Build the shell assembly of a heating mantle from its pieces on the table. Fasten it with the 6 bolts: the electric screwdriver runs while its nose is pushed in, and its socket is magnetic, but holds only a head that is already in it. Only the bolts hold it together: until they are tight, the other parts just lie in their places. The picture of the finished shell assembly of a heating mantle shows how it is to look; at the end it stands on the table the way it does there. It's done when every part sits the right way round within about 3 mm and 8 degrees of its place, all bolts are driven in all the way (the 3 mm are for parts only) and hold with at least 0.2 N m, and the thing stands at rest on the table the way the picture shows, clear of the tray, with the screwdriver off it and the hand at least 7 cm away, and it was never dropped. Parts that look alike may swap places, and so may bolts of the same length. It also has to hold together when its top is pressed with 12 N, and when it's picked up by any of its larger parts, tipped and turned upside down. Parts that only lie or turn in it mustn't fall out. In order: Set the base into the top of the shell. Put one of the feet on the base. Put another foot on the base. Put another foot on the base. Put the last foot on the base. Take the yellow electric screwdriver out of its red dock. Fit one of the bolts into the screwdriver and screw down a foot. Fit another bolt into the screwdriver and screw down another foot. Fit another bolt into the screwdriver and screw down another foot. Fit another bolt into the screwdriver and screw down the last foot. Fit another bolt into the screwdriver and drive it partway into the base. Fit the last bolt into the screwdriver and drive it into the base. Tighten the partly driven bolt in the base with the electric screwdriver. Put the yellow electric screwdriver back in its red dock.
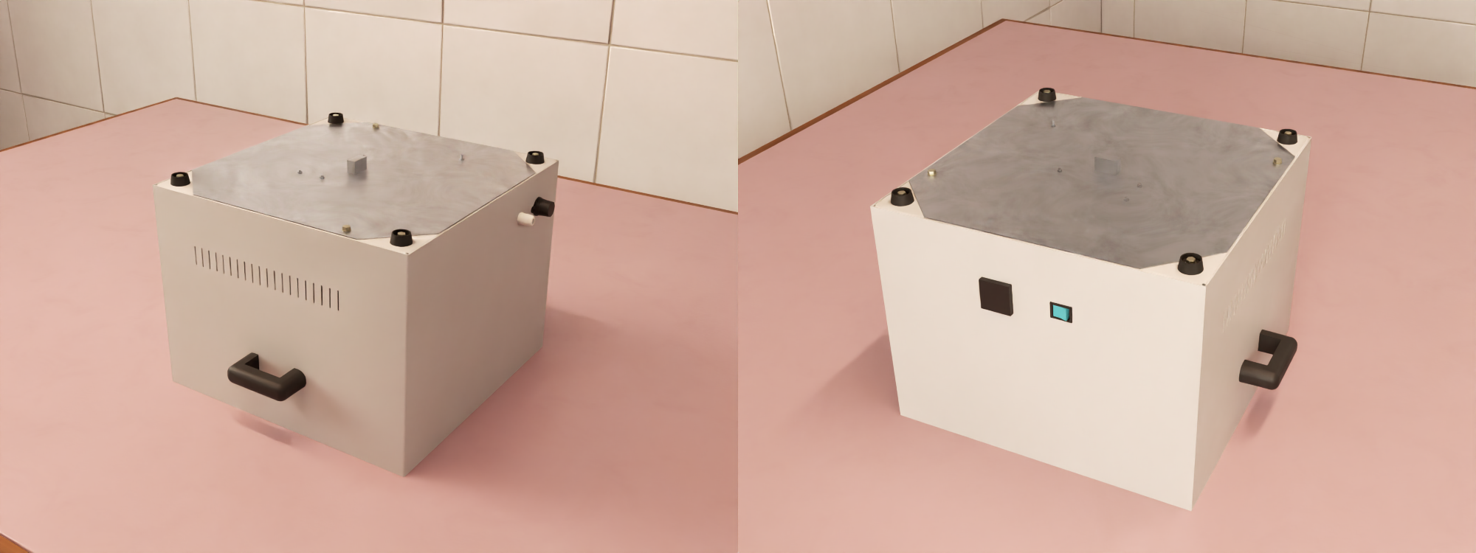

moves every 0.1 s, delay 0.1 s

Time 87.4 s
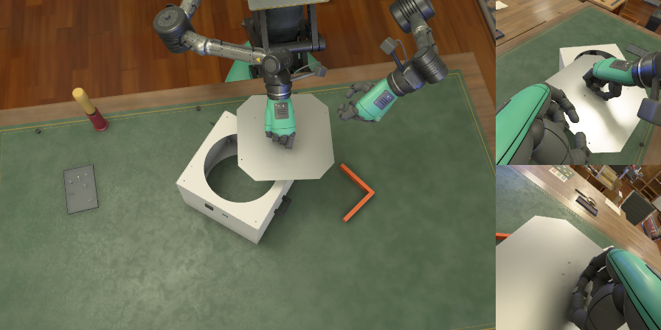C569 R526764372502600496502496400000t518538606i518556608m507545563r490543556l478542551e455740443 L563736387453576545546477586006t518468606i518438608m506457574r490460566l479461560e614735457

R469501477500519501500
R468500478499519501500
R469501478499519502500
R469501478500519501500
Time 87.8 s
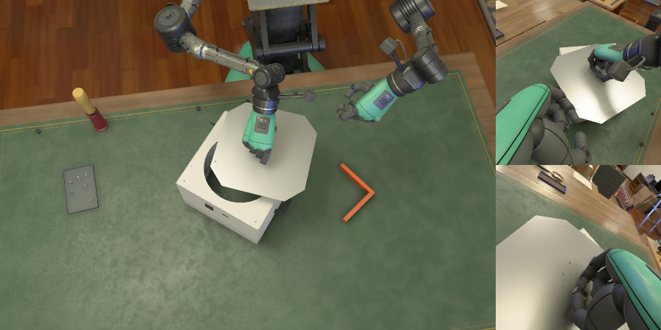C569 R513765362500600495474496403000t518538606i519556608m507545563r490543556l478542551e456739442 L563735387453576545546477586006t518468606i518438608m506457574r490460566l479461560e614735457

R473503480500517501500
R477506483500514501500t502517489
R486509490500509501500
R494510497
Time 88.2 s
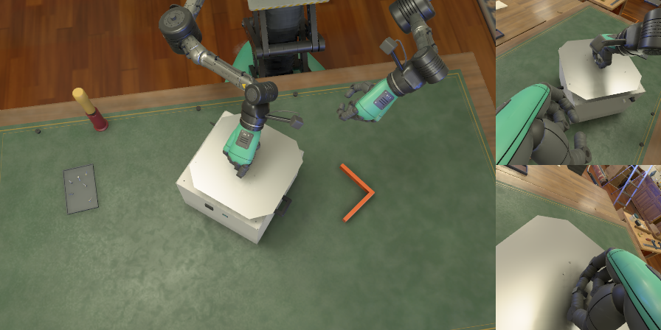C569 R502768354498600497453496412000t518538606i518556608m507545563r490543556l478542551e460739441 L563735387453576545546477586006t518468606i518438608m506457574r490460566l479461560e614735457

R500507500499501501500
L500499501
hold
hold
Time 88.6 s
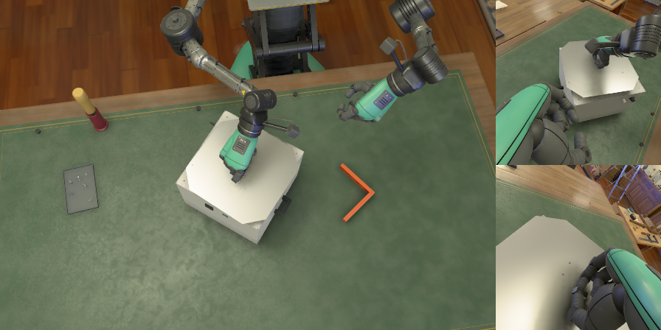C569 R501771353497600496451495413000t518538606i518556608m507545563r490543556l478542551e460740441 L563735387453576545546477586006t518468606i518438608m506457574r490460566l479461560e614735457

hold
hold
hold
hold
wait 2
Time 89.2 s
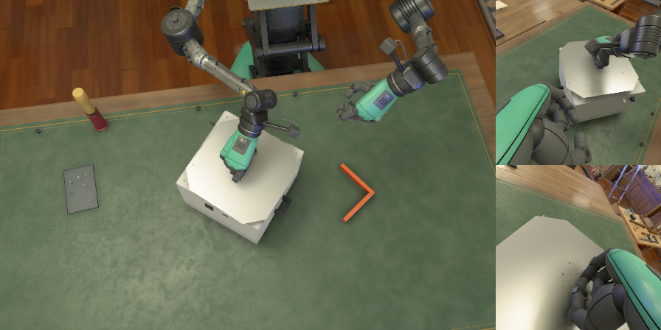C569 R501771353497600496451495413000t518538606i518556608m507545563r490543556l478542551e460740441 L563735387453576545546477586006t518468606i518438608m506457574r490460566l479461560e614735457

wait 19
Rt501516489
hold
hold
hold
hold
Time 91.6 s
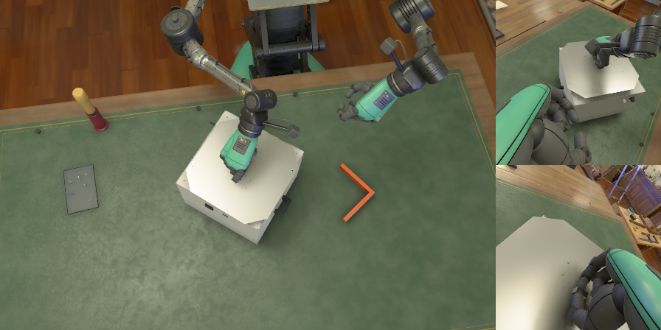C569 R501771353497600496451495413000t518538606i518556608m507545563r490543556l478542551e460740441 L563735387453576545546477586006t518468606i518438608m506457574r490460566l479461560e614735457

hold
hold
hold
hold
hold
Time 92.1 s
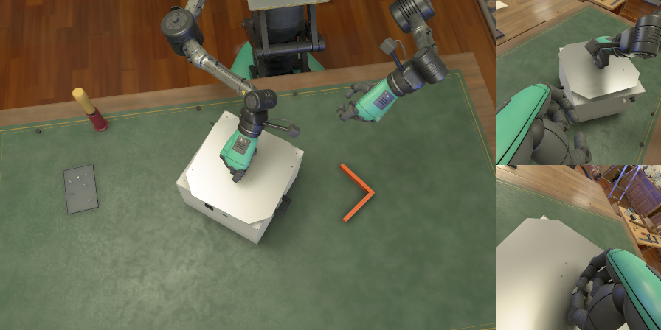C569 R501771353497600496451495413000t517538606i518556608m507545563r490543556l478542551e460740441 L563735387453576545546477586006t518468606i518438608m506457574r490460566l479461560e614735457

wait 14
R500498501500500499500
R499499502
R498500503499499498500
R498501505499499497500
R497501506499499497500
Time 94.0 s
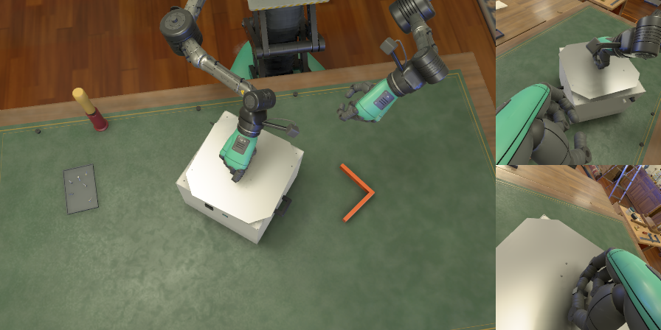C569 R501771354499600495452496412000t517538606i518556608m507545563r490543556l478542551e457741442 L563735387453576545546477586006t518468606i518438608m506457574r490460566l479461560e614735457

R498502505499499498500e490500504
R497503504
R498503504500500499500
R499502503
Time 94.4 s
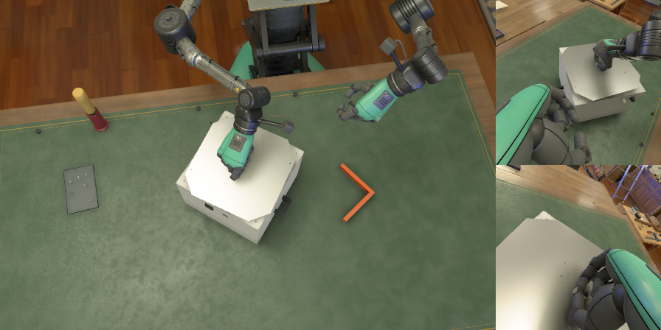C569 R500773356502600495452496412000t517538606i518556608m507545563r490543556l478542551e454742443 L563736387453576545546477586006t518468606i518438608m506457574r490460566l479461560e614736457

R500503502
R501503501
R501502501
R500502501t501509495i502490494
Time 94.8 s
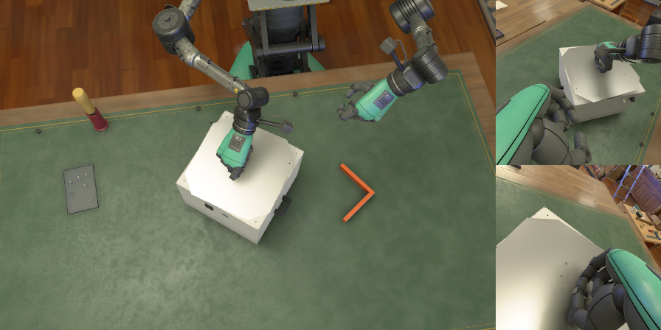C569 R500775356502600495452496412000t517538606i518556608m507545563r490543556l478542551e453743443 L563735387453576545546478586006t518468606i518438608m506457574r490460566l479461560e614736457

Rt500501500i500499500
Rt500499500i500502500m500500501r500500501
Rt500496501i499505501m500499502r500499502l500499502
R500501500t500494500i499506500
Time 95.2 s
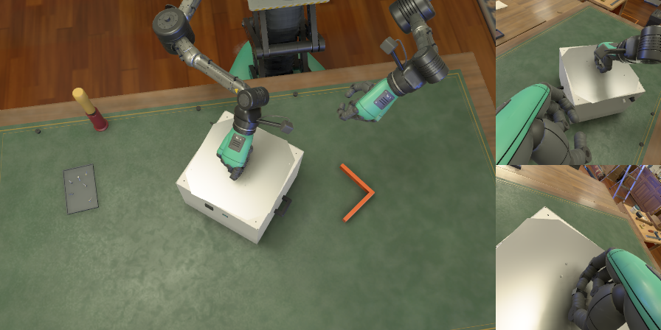C569 R500775356502600495452496412000t517538606i519556608m507545564r490543556l478542551e453743443 L563735387453576545546478586006t518468606i518438608m506457574r490460566l479461560e614736457

Rt500495500m500499505r500498505l500499504
Rm500500506r500499505l501499504
Rm500500506r500499505l501499504
Rm500499505r500500504l500499504
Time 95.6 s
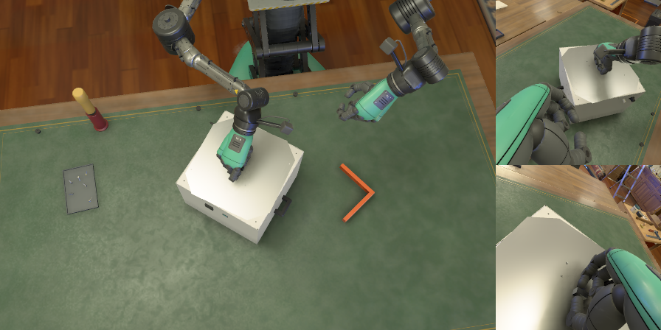C569 R500776356502600495452496412005t517533606i518562608m507544569r490541562l479540556e453743443 L563735387453576545546478586006t518468606i518438608m506457574r490460566l479461560e614736457

Rm499500502
Rm499500502r500500502l500500502
hold
Rm500500502
Rr500500501
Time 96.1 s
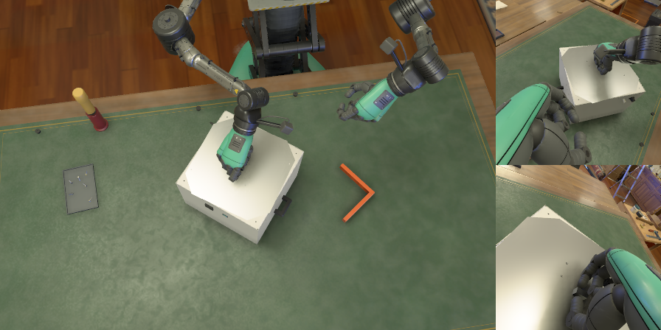C569 R500776356502600495452496412005t517533606i518562608m506544574r490541566l479539559e453743443 L563735387453576545546478586006t518468606i518438608m506457574r490460566l479461560e614736457

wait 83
R500498500
R500492501
R500483504
R501470514500502500500
R502460526501505501500
